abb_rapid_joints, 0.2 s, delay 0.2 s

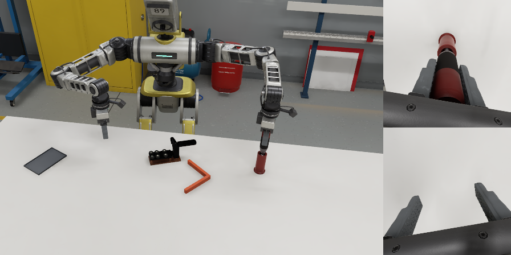R joints 71 51 -65 107 -99 103 -52, 429 -230 115, 0 0 -100, 97 26 0, 80. L joints 111 52 -117 61 -74 88 81, 526 433 167, 0 0 -100, 97 -25 0, 33. Torso joints 325. Base. Camera 1684 150 1055, -81 -1 -59, -3 100 2
T_ROB_R: MoveAbsJ [71.0,50.7,-64.7,107.3,-98.5,103.3,-52.3], vmax, fine, tool0;
T_ROB_R: g_MoveTo 80.1;
T_ROB_L: MoveAbsJ [111.1,51.5,-116.7,60.9,-73.9,87.9,81.3], vmax, fine, tool0;
T_ROB_L: g_MoveTo 33.0;
Set_torso [324.5];
Set_base [0.0,0.0,0.0];

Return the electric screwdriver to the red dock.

T_ROB_R: MoveAbsJ [70.9,50.8,-64.7,107.4,-98.6,103.2,-52.3], vmax, fine, tool0;
T_ROB_L: MoveAbsJ [109.4,52.2,-116.7,62.2,-74.3,85.8,81.9], vmax, fine, tool0;
T_ROB_L: g_MoveTo 9.9;
